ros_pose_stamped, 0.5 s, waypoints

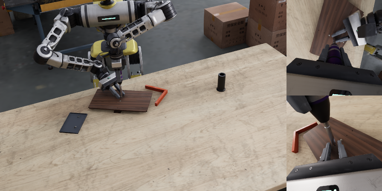R 400 21 35, 67 56 -49, 64 -77 0, 22. L 408 27 150, 0 0 -100, -100 5 0, 33. Base. Camera 1942 86 1139, -81 3 -59, 9 99 -7
right_pose: {position: {x: 0.4003, y: 0.0210, z: 0.0351}, orientation: {x: -0.812, y: -0.295, z: -0.473, w: 0.173}}
right_gripper: {position: 0.0222}
left_pose: {position: {x: 0.4082, y: 0.0269, z: 0.1501}, orientation: {x: -0.688, y: 0.726, z: 0.001, w: 0.000}}
left_gripper: {position: 0.0333}
base: {forward: 0.0000, left: 0.0000, turn_left: 0.000}

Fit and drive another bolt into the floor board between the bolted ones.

right_pose: {position: {x: 0.4000, y: 0.0206, z: 0.0331}, orientation: {x: -0.813, y: -0.295, z: -0.472, w: 0.173}}
left_pose: {position: {x: 0.4084, y: 0.0270, z: 0.1515}, orientation: {x: -0.688, y: 0.726, z: 0.002, w: 0.000}}
left_gripper: {position: 0.0153}
